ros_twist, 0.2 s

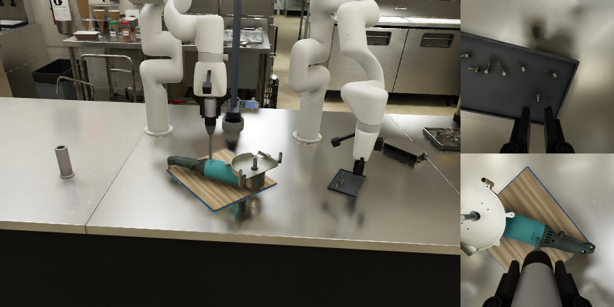R 426 -59 255, 19 1 -98, 0 -100 -1, 38. L 387 460 50, 0 0 -100, -96 27 0, 15. Camera 1468 48 674, -88 -3 -48, -5 100 3

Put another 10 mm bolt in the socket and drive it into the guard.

right_twist: {linear: {x: -0.001, y: -0.002, z: 0.051}, angular: {x: 0.00, y: 0.00, z: 0.00}}
right_gripper: {position: 0.000}
left_twist: {linear: {x: 0.000, y: 0.000, z: 0.000}, angular: {x: 0.00, y: 0.00, z: 0.00}}
left_gripper: {position: 0.015}
